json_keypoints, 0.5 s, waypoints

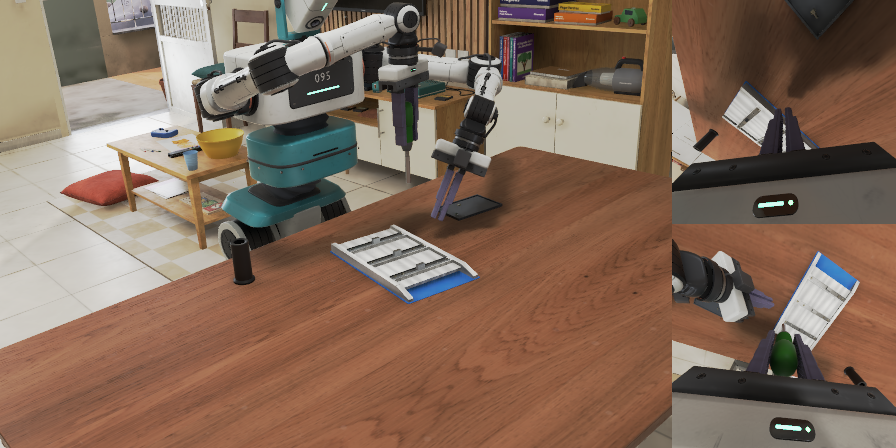R 422 10 258, 1 0 -100, 21 -98 0, 35. L 453 74 61, -7 -49 -87, 71 59 -39, 6. Base. Camera 1553 -1097 722, -73 57 -39, 64 77 -7
{"right": {"points": [421.2, 10.5, 377.9, 416.6, 37.0, 257.8, 428.0, -16.4, 258.0]}, "left": {"points": [462.0, 132.7, 165.0, 462.4, 81.8, 55.5, 444.0, 66.4, 65.7]}, "base": [0.0, 0.0, 0.000]}

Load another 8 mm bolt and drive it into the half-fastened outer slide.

{"right": {"points": [421.0, 10.3, 379.0, 420.1, 19.9, 258.9, 424.3, 0.4, 259.0]}, "left": {"points": [445.2, 161.9, 170.2, 441.7, 119.8, 57.0, 414.3, 117.3, 62.3]}, "base": [-0.1, 0.0, 0.000]}
